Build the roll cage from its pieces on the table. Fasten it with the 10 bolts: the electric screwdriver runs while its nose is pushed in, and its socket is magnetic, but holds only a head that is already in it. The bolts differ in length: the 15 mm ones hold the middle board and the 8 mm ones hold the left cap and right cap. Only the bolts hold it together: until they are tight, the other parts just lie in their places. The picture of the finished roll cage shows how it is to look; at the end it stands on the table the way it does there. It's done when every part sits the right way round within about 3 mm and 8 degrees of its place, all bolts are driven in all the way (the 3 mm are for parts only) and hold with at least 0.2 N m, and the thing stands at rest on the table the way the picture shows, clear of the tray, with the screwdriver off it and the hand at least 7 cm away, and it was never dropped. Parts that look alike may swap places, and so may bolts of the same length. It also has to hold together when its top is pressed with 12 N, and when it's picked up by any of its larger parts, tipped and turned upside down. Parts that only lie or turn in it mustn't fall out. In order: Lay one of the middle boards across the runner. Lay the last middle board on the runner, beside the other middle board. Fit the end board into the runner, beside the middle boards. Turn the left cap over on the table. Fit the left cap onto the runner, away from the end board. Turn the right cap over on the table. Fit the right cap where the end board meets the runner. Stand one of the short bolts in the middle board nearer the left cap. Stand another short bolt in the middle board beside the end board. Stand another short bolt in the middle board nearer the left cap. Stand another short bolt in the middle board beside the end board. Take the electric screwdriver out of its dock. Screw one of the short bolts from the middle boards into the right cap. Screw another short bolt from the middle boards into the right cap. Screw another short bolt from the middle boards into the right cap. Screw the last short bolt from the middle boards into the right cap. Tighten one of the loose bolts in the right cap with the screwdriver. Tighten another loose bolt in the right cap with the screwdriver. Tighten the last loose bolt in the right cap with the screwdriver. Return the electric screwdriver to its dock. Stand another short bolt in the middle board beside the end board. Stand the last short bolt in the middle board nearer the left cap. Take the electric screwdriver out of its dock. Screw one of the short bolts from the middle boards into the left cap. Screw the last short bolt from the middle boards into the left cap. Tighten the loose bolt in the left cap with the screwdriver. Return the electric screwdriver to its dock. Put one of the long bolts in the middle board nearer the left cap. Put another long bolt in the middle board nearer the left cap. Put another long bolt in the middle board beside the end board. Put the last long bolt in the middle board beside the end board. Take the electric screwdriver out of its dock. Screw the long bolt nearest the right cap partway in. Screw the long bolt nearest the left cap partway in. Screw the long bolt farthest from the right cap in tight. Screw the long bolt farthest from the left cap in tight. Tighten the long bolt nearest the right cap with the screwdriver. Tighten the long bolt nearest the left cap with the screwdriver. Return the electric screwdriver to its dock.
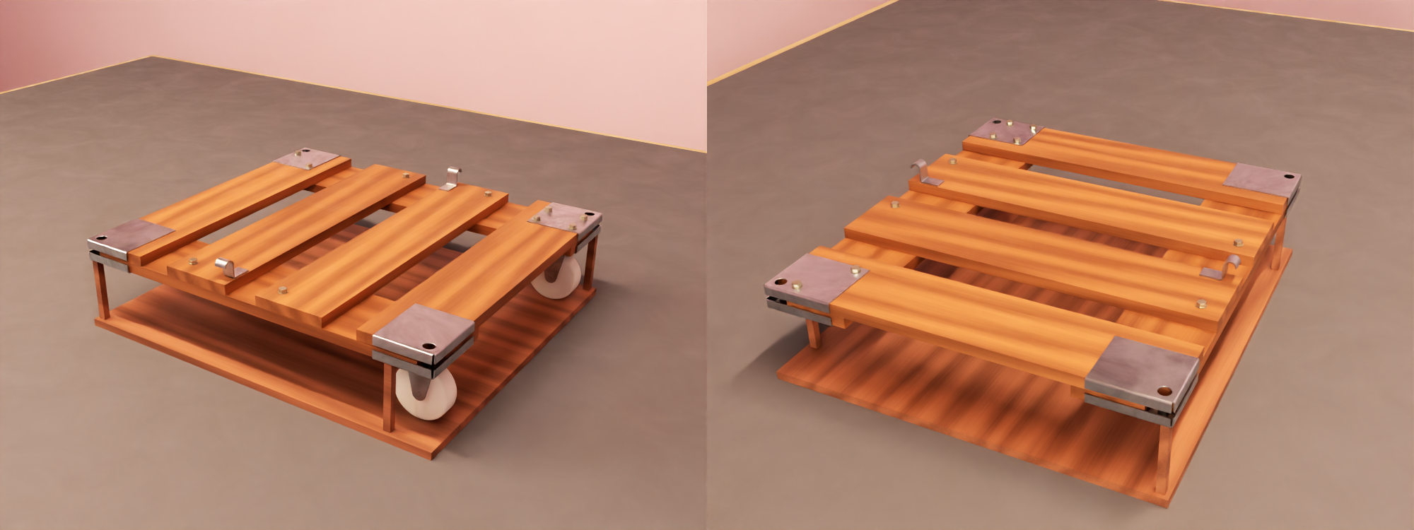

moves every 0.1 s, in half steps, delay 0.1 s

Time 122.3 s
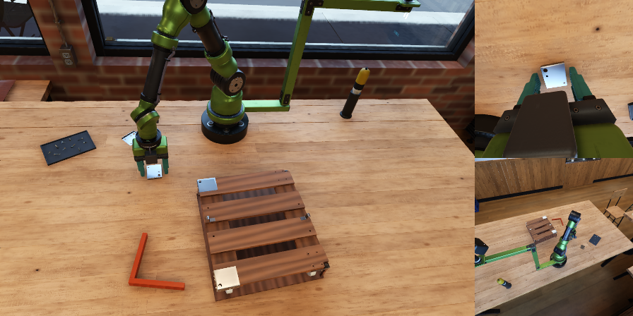C548 R449694405499600500402499478060e475571439

hold
hold
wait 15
R502490498e513496499
R505474497500498500500
R518452492500490500500e548480515
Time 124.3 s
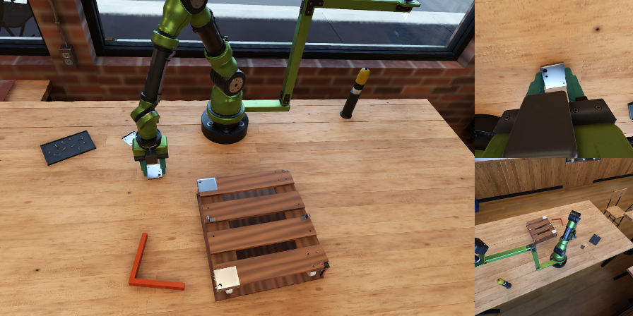C548 R450693405499600500402499478044e476571439

R534436487500482498500
R552426479500474498500
R568424472500466500500
R578436471500460500500
R587456471500458498500
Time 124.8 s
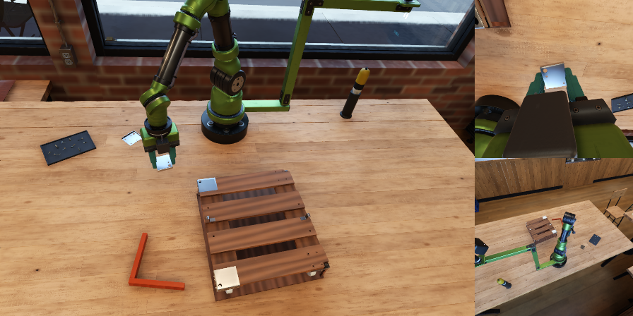C548 R460676400499600500408499460044e491565448

R590472473500458498500
R591480478500460500500
R592486482500458500500
R592488484500458498500
R591488486500458498500
